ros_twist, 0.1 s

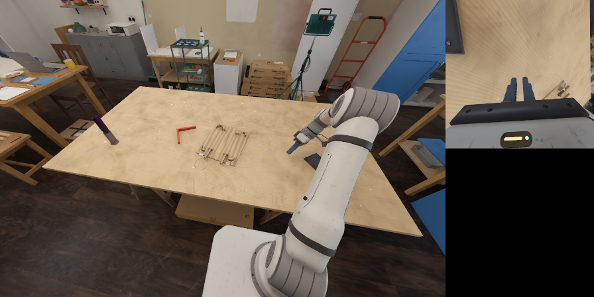R 588 -99 63, -22 43 -88, -69 56 45, 12. Base. Head 10 48. Camera 1 164 675, 66 12 -74, 18 -98 0

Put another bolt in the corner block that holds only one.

twist: {linear: {x: 0.003, y: -0.176, z: 0.003}, angular: {x: 0.39, y: -0.37, z: 0.99}}
gripper: {position: 0.012}
cmd_vel: {linear: {x: 0.000, y: 0.000}, angular: {z: 0.00}}
head: {pan: 0.00, tilt: 0.00}
